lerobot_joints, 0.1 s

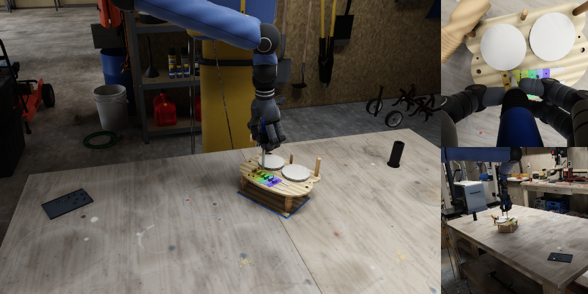R joints 84 10 -106 93 -70 -7 138, 690 128 193, 0 6 -100, 82 57 3, 15, tips 0 -21 158, 15 14 160, -15 18 160. Torso joints 907. Base. Camera 1749 16 793, -87 -3 -50, -4 100 0
{"j1.pos": 83.6, "j2.pos": 9.7, "j3.pos": -106.1, "j4.pos": 93.1, "j5.pos": -70.0, "j6.pos": -6.9, "j7.pos": 138.1, "grip.pos": 10, "thumb_x.pos": 0.0, "thumb_y.pos": -21.2, "thumb_z.pos": 158.3, "index_x.pos": 15.2, "index_y.pos": 14.1, "index_z.pos": 159.7, "middle_x.pos": -15.2, "middle_y.pos": 18.1, "middle_z.pos": 159.7, "t1.pos": 907.3, "forward.pos": 0.0, "left.pos": 0.0, "turn_left.pos": 0.0}

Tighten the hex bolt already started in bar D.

{"j1.pos": 83.7, "j2.pos": 9.8, "j3.pos": -106.1, "j4.pos": 93.2, "j5.pos": -70.0, "j6.pos": -6.9, "j7.pos": 138.1, "grip.pos": 0, "thumb_x.pos": 0.0, "thumb_y.pos": -3.3, "thumb_z.pos": 147.3, "index_x.pos": 15.2, "index_y.pos": 1.1, "index_z.pos": 153.7, "middle_x.pos": -15.2, "middle_y.pos": 2.2, "middle_z.pos": 151.7, "t1.pos": 907.3, "forward.pos": 0.0, "left.pos": 0.1, "turn_left.pos": 0.0}
